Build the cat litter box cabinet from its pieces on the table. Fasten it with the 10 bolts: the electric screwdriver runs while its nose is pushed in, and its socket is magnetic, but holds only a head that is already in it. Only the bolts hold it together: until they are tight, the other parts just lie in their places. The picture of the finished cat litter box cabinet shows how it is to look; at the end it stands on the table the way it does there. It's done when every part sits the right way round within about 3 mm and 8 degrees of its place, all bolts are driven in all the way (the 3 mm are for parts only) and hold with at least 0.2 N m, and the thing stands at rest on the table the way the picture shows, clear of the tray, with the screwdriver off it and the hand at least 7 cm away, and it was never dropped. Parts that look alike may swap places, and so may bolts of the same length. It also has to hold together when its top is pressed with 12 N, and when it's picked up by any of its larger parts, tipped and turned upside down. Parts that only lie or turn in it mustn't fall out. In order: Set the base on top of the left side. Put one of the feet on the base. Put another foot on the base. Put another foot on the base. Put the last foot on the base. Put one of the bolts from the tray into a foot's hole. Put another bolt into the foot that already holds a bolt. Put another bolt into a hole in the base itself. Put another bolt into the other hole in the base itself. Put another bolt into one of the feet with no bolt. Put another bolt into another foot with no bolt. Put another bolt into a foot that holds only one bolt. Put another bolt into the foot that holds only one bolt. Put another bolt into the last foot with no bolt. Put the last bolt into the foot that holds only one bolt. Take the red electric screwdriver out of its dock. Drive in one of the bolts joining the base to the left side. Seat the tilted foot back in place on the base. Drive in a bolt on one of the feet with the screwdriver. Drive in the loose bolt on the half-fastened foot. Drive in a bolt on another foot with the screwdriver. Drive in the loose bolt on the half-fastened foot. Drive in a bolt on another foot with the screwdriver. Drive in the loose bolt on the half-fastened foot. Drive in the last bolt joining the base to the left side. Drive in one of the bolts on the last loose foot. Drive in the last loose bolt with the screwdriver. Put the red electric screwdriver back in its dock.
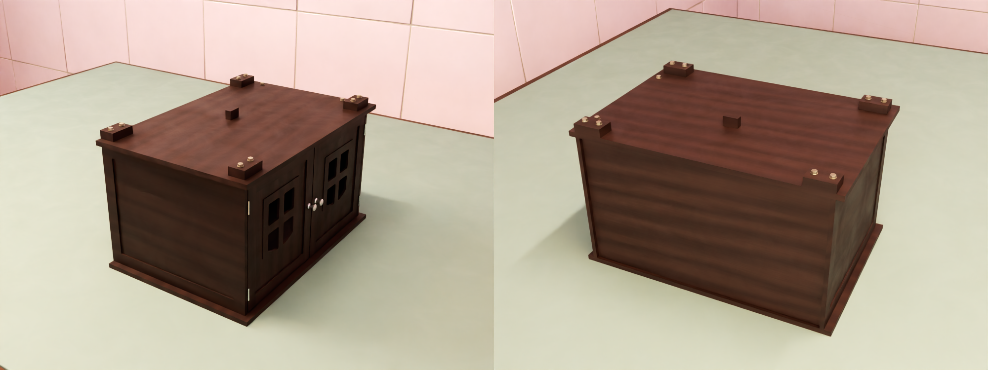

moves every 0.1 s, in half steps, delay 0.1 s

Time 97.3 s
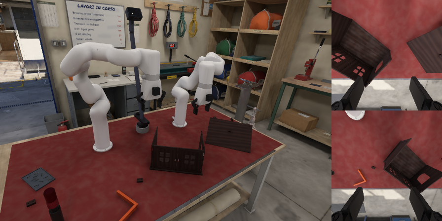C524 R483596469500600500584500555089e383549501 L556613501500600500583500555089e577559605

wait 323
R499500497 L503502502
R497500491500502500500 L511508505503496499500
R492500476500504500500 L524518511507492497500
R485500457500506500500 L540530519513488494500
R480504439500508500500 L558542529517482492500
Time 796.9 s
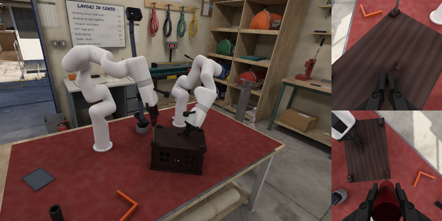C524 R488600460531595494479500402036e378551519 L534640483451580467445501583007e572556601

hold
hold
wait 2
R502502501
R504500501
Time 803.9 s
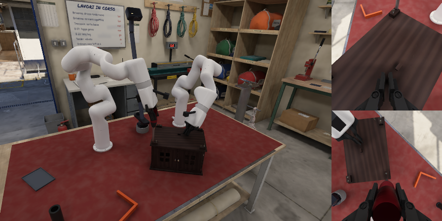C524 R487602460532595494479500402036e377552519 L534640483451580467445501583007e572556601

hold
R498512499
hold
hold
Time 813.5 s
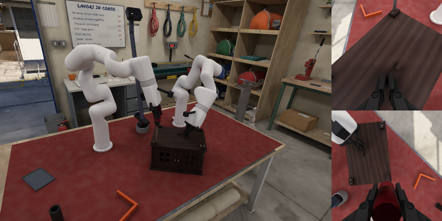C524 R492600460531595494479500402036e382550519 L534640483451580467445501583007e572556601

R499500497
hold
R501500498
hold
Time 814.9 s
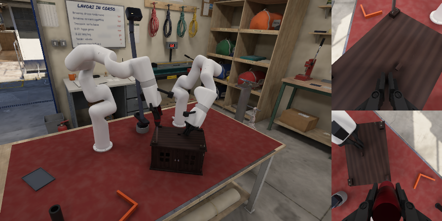C524 R492600460531595493479500402036e382550519 L534640483451580467445501583007e572556601

hold
hold
hold
hold
hold
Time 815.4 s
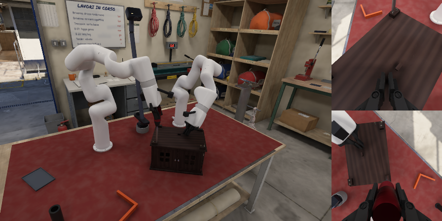C524 R492600460531595493479500402036e382550519 L534640483451580467445501583007e572556601

hold
hold
hold
hold
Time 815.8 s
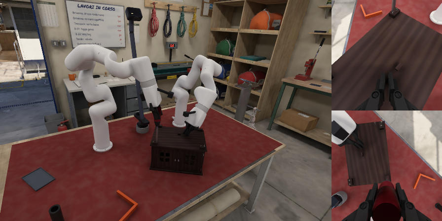C524 R492600460531595493479500402036e382550519 L534640483451580467445501583007e572556601

R502502501
hold
hold
R497498501
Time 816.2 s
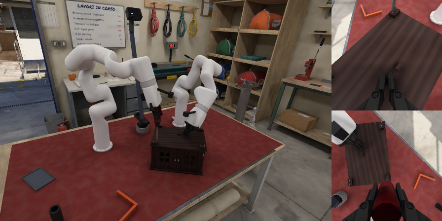C524 R492601460530595494479500402036e382550519 L534640483451580467445501583007e572556601

R497498501
hold
R498498499
hold
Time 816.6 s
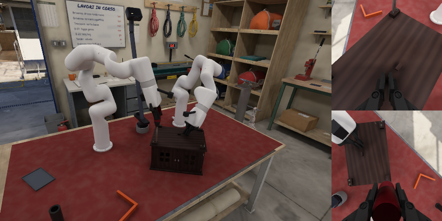C524 R492601460531595493479500402036e382550519 L534640483451580467445501583007e572556601

R500498500
R502498501
R503498499
hold
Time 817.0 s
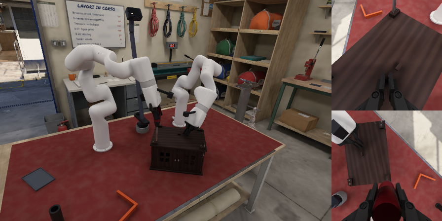C524 R492601460531595493479500402036e382550519 L534640483451580467445501583007e572556601

hold
R499498497
hold
hold
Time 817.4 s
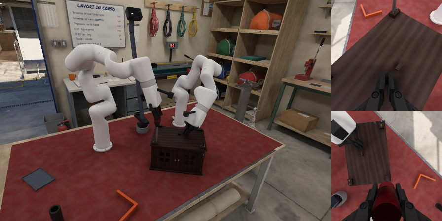C524 R492601460531595494479500402036e382550519 L534640483451580467445501583007e572556601

hold
hold
hold
hold
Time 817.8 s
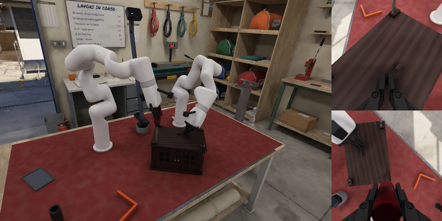C524 R492601459531595494479500402036e382550519 L534640483451580467445501583007e572556601

hold
hold
hold
hold
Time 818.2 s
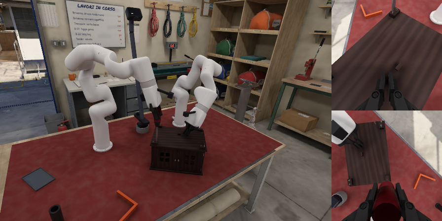C524 R492601459531595494479500402036e382550519 L534640483451580467445501583007e572556601

hold
hold
hold
hold
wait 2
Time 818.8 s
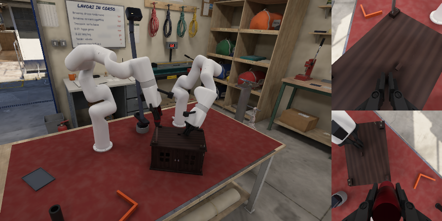C524 R492601459531595494479500402036e382550519 L534640483451580467445501583007e572556601

hold
R500502500
R500508500
R499516502
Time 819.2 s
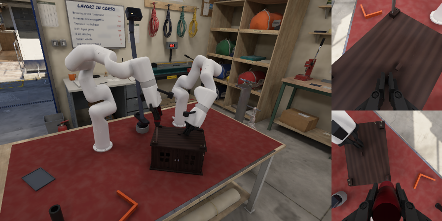C524 R492601459531595494479500402036e382550519 L534640483451580467445501583007e572556601

R499522502
R499522502
R497518501
R497518501
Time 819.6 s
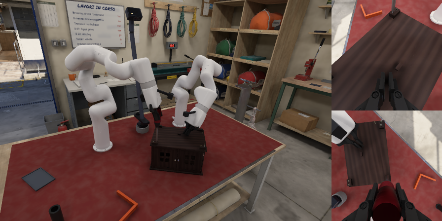C524 R492602459531595493479500402036e382550519 L535640483451580467445501583007e572556601

R500500500 L498500499500500500500
hold
hold
L500500500
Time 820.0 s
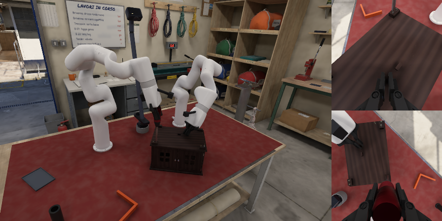C524 R492601459531595493479500402036e382550519 L535640482451580467445500583007e572556601

hold
hold
hold
hold
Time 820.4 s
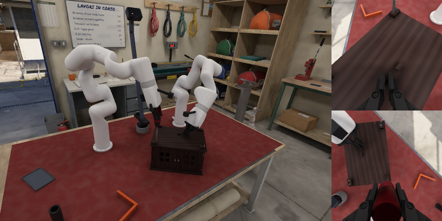C524 R492601459531595493479500402036e382550519 L535640482451580467445501583007e572556601

hold
hold
hold
hold
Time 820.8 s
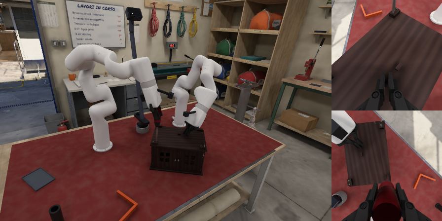C524 R492601459531595493479500402036e382550519 L535640483451580467445501583007e572556601

R500502500
R500494500
R497482501
R492476502
R486474503
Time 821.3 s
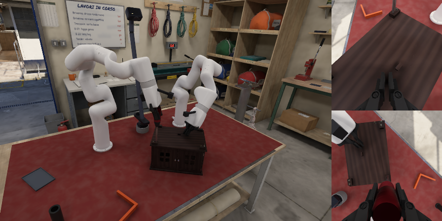C524 R492600460531595494479500402036e382550519 L535640483451580467445501583007e572556601

R489490502
R494496501
hold
hold
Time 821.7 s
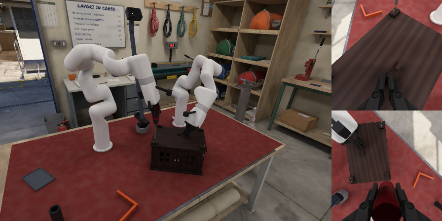C524 R490598460531595494479500402036e381551520 L535640483451580467445501583007e572556601

hold
hold
L500506500
L500514500
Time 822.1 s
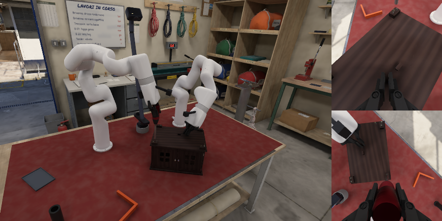C524 R490598460531595494479500402036e381551520 L535640483451580467445501583007e572556601

L500520500
L499524502
L499526502
hold
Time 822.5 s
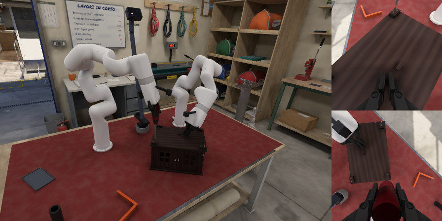C524 R490598460531595494479500402036e381551520 L535640482450580466445501583008e572556601

hold
hold
L499524502
hold
